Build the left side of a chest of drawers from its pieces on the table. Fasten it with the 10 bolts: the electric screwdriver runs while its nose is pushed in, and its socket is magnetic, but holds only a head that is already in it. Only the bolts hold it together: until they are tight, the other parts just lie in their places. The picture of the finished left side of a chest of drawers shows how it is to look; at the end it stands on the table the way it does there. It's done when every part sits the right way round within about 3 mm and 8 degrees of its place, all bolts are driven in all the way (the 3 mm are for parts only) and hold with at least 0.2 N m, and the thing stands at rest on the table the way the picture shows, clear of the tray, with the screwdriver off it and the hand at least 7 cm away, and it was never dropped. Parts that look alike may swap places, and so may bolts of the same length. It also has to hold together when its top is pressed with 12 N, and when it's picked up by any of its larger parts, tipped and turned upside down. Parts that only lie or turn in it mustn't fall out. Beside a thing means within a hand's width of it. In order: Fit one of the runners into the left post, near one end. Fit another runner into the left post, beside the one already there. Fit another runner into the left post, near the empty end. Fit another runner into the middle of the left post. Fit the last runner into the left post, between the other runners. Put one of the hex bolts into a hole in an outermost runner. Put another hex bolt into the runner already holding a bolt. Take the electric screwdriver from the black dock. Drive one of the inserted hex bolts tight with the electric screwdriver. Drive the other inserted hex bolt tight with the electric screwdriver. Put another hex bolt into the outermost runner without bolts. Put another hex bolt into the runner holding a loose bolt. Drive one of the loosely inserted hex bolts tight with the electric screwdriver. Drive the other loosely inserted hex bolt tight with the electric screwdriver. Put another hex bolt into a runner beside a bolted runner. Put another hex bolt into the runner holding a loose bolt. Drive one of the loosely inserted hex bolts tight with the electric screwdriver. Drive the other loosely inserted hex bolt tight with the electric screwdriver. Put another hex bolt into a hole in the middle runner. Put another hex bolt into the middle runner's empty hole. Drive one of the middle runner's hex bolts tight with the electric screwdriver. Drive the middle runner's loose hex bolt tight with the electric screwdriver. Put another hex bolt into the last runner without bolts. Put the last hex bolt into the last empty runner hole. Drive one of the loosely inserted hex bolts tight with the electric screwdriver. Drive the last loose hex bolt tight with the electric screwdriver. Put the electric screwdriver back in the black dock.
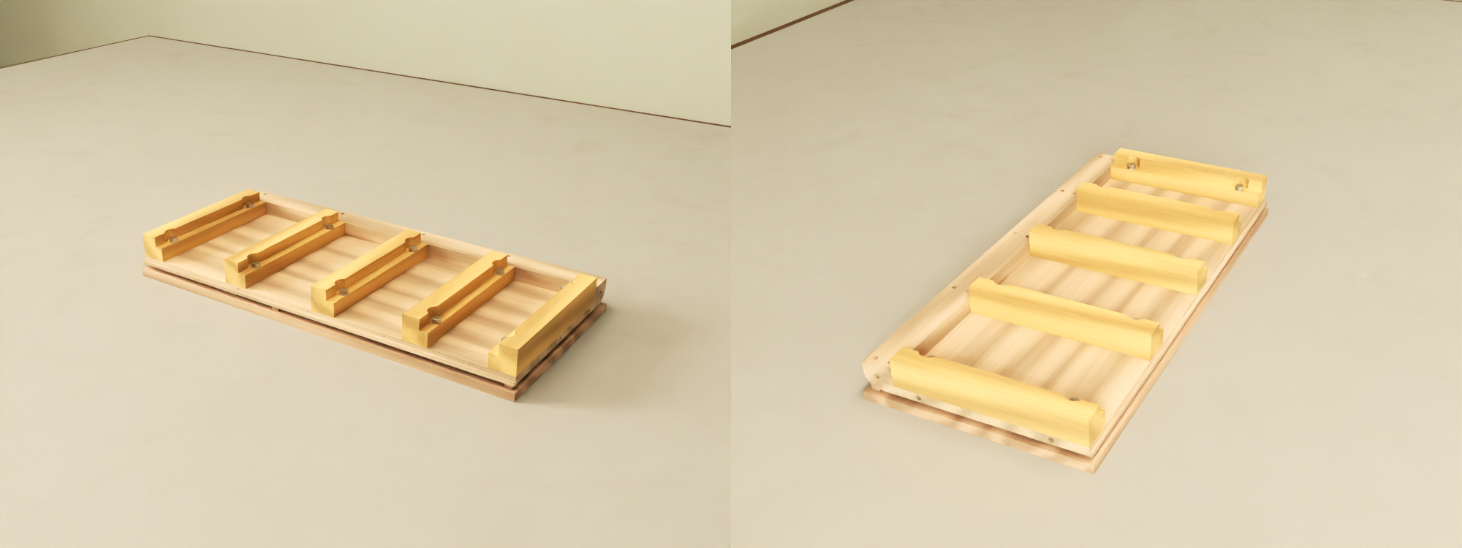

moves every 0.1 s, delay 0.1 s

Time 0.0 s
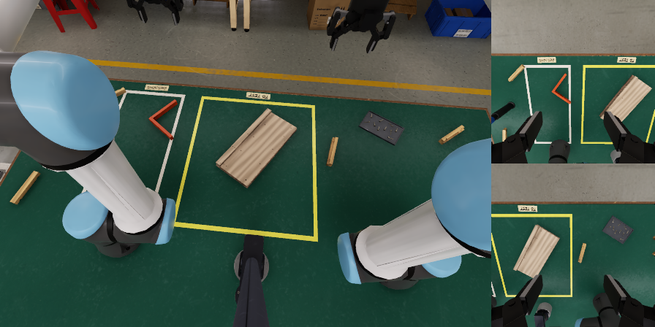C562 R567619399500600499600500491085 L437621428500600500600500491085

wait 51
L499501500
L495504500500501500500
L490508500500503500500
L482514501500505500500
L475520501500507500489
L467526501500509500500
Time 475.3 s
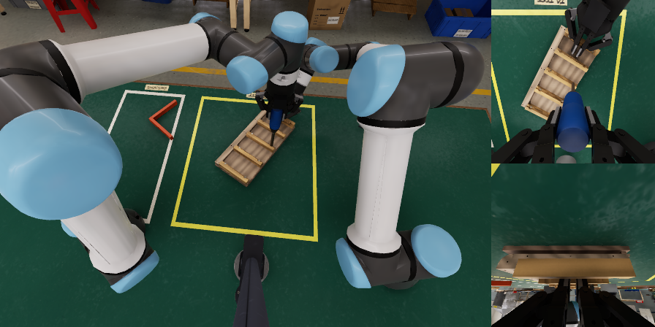C562 R528704403458570442581500441008 L522661377500600500600500491035

hold
L500505500
hold
hold
hold
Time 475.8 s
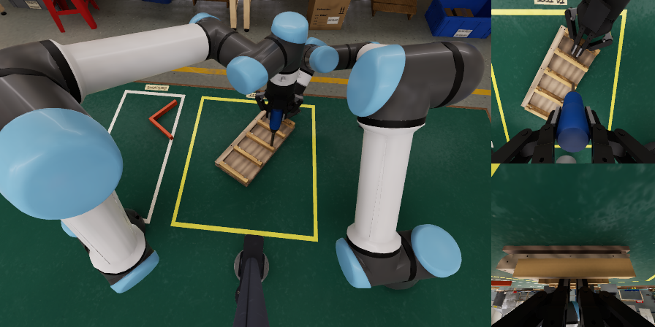C562 R528704403458570442581500441008 L522661377500600500600500491035

L499505500
hold
hold
L500505500
hold
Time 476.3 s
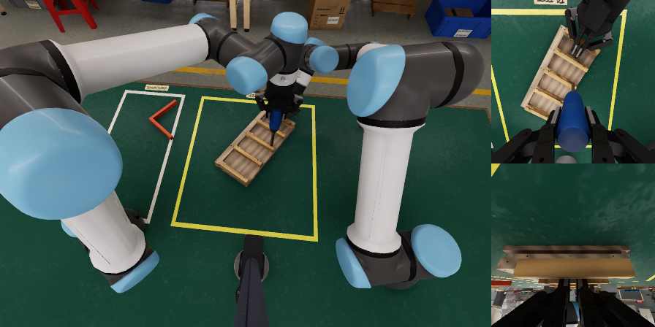C562 R528704403458570442581500441008 L522661377500600500600500491035

L500506500
hold
hold
L499505500
hold
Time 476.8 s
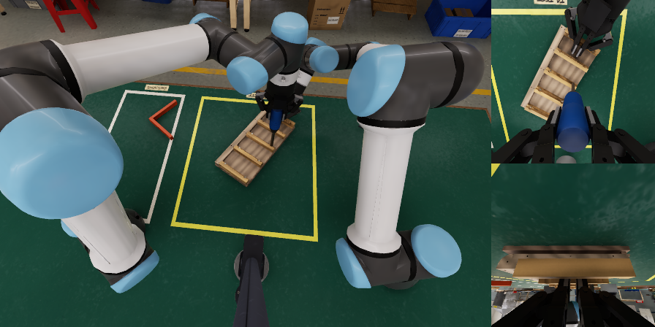C562 R528704403458570442581500441008 L522662377500600500600500491035

hold
L500505499
hold
L500505500
hold
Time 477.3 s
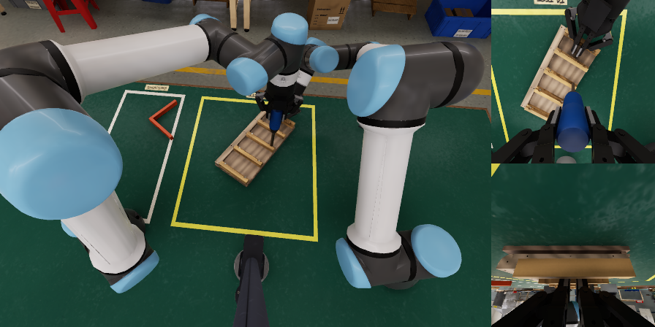C562 R528704403458570442581500441008 L522662377500600500600500491035

hold
hold
L499506500
hold
hold
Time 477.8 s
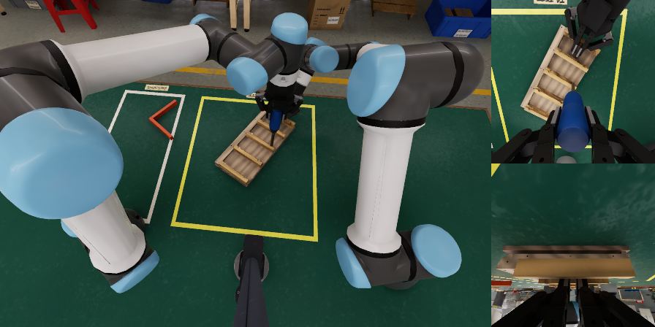C562 R528704403458570442581500441008 L522662377500600500600500491035

hold
hold
L500505500
hold
hold
